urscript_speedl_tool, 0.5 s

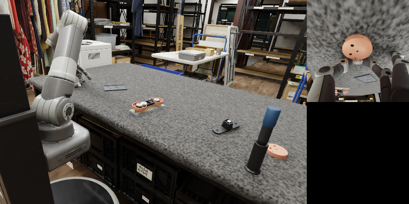R -471 401 1169, 44 90 -6, 23 -4 97, 26, tips 0 -27 175, 30 100 175, 0 23 177, -30 95 176. Base. Camera 427, 3 40 92, 100 -7 0

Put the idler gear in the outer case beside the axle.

speedl(in_tool([-0.023, 0.001, -0.009, -0.01, 0.23, 0.00]), a=5)
rq_move(237)
set_thumb([0.000, -0.002, 0.000])
set_index([0.000, 0.000, 0.000])
set_middle([0.000, 0.002, 0.002])
set_ring([0.000, 0.000, 0.000])
set_base([0.000, 0.000, 0.000])
